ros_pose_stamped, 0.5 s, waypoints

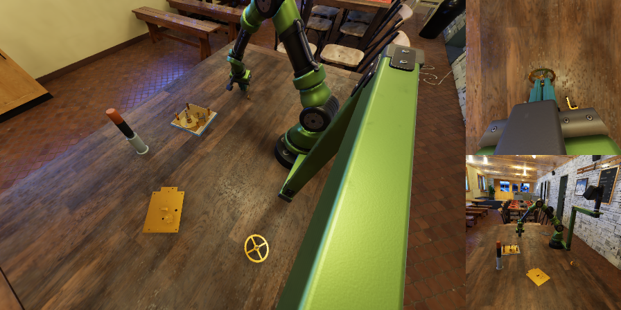R 395 -246 27, 3 -47 -88, -99 -14 4, 7. Camera 19 441 534, 30 -46 -83, -84 -55 0
pose: {position: {x: 0.3955, y: -0.2456, z: 0.0272}, orientation: {x: 0.737, y: -0.630, z: 0.170, w: 0.174}}
gripper: {position: 0.0066}

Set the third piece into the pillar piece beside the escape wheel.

pose: {position: {x: 0.4042, y: -0.2330, z: 0.0752}, orientation: {x: 0.798, y: -0.552, z: 0.158, w: 0.183}}
gripper: {position: 0.0004}
